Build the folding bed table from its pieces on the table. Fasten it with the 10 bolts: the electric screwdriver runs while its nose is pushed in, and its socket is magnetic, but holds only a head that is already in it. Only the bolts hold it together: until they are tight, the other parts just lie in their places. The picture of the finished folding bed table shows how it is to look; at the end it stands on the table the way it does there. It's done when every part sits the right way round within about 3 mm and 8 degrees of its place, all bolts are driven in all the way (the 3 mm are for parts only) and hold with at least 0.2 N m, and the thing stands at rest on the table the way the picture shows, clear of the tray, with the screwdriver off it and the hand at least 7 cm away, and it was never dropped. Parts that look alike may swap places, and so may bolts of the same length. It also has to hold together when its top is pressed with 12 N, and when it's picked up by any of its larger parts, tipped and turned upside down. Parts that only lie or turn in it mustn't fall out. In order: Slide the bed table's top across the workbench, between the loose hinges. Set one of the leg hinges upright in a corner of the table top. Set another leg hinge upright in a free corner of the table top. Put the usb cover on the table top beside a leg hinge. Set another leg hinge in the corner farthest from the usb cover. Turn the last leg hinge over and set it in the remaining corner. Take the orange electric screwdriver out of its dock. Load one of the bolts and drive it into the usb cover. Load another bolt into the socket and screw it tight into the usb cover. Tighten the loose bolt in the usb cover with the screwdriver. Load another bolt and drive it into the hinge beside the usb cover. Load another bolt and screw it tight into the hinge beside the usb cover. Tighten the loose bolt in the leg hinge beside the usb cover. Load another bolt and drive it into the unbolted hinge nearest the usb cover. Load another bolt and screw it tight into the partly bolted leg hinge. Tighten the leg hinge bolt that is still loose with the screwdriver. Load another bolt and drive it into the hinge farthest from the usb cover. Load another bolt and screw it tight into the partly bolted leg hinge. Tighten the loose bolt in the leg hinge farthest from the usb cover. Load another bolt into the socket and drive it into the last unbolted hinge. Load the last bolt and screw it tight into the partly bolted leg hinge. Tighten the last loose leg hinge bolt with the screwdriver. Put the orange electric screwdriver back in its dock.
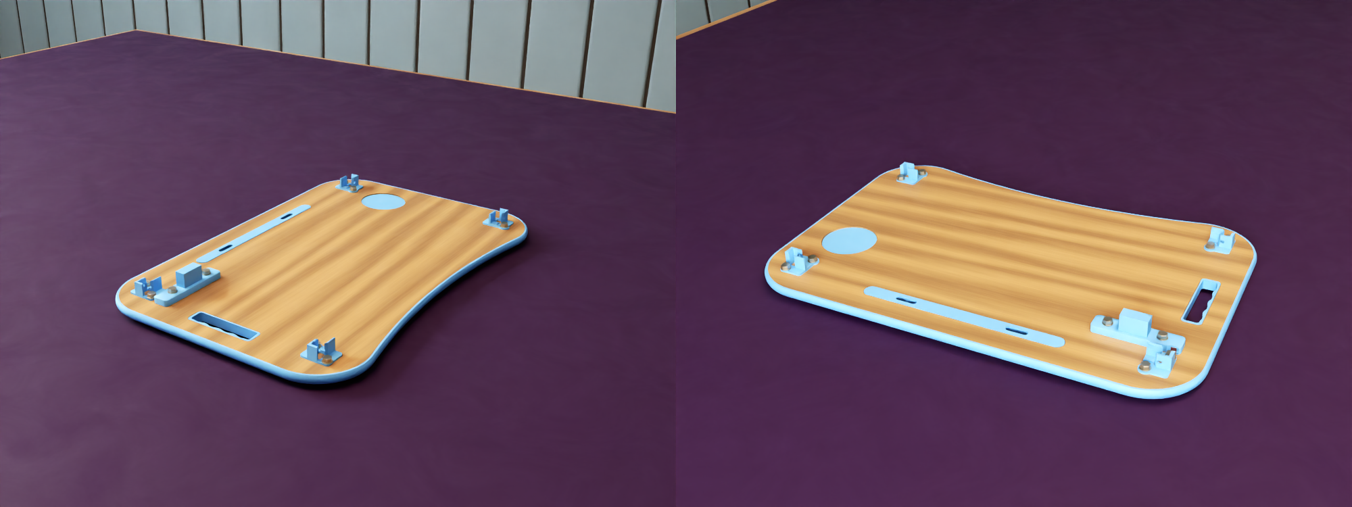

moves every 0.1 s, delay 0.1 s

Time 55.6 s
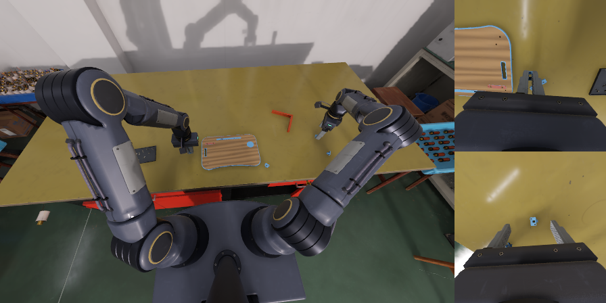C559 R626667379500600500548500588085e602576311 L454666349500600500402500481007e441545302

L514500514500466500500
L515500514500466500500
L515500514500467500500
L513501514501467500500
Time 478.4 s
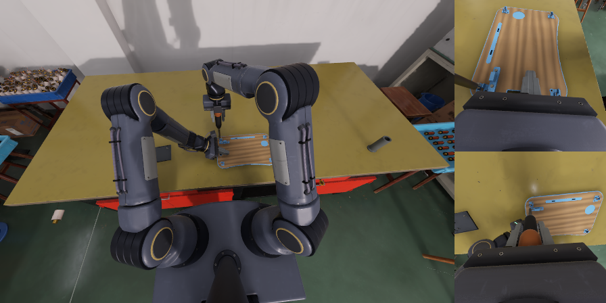C559 R489635373500600498600500508034e527548311 L500675351577563507509500400000e440566321

hold
hold
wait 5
R500501499
R499506499
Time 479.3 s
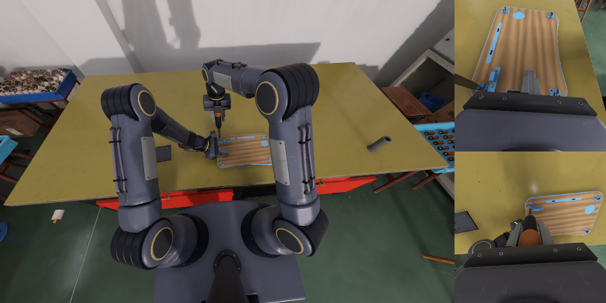C559 R489635373500600498600500508034e527548311 L500675351577563507509500400000e440566321

R499510499
R500511499
R501509499
R501506499
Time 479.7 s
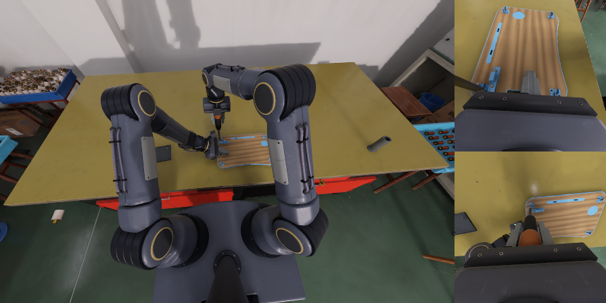C559 R488639372500600498600500508034e526549312 L500675351577563507509500400000e440566321

R500503499
R500501499
hold
R500499499
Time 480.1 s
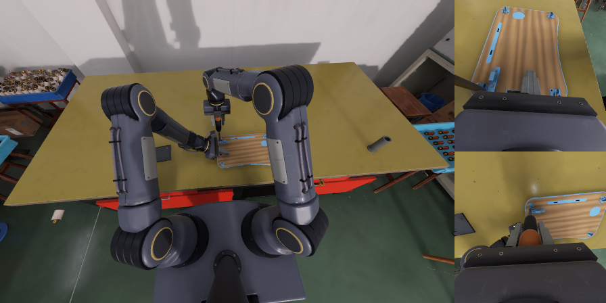C559 R488641372500600498600500508034e525550312 L500675351577563507509500400000e440566321

hold
hold
hold
hold
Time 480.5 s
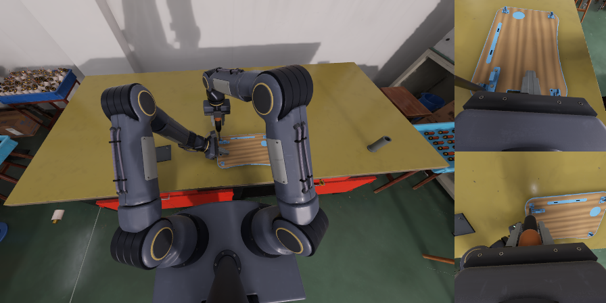C559 R488641372500600498600500508034e525550312 L500675351577563507509500400000e440566321

hold
hold
hold
hold
